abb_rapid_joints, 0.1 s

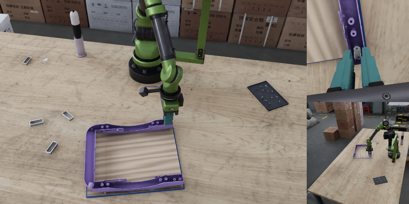R joints -5 21 21 121 -25 48 -86, 314 134 58, -2 -3 -100, -95 -30 3, 16. Camera 1114 230 961, -69 -13 -71, -18 98 0
MoveAbsJ [-5.4,20.8,20.9,121.2,-25.2,48.5,-85.7], vmax, fine, tool0;
g_MoveTo 16.0;

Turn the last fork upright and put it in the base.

MoveAbsJ [-5.2,20.3,21.1,121.0,-25.0,49.3,-86.2], vmax, fine, tool0;
g_MoveTo 25.0;
